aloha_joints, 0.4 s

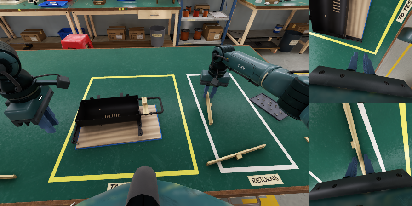R joints 75 27 -79 43 -102 83 -152, 619 -287 24, 0 1 -100, 21 98 1, 21. L joints 100 67 -99 120 -87 88 -32, 385 277 146, 0 0 -100, -100 -9 0, 17. Torso joints 327. Base. Camera 110 -4 497, 70 -4 -71, -6 -100 0
[1.743, 1.166, -1.732, 2.100, -1.515, 1.531, -0.555, 0.15, 1.310, 0.469, -1.380, 0.757, -1.779, 1.450, -2.651, 0.19, 0.327, 0.000, 0.000, 0.000]

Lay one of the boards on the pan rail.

[1.746, 1.207, -1.728, 2.116, -1.514, 1.546, -0.579, 0.15, 1.299, 0.462, -1.383, 0.743, -1.781, 1.434, -2.657, 0.19, 0.327, 0.000, 0.000, 0.000]
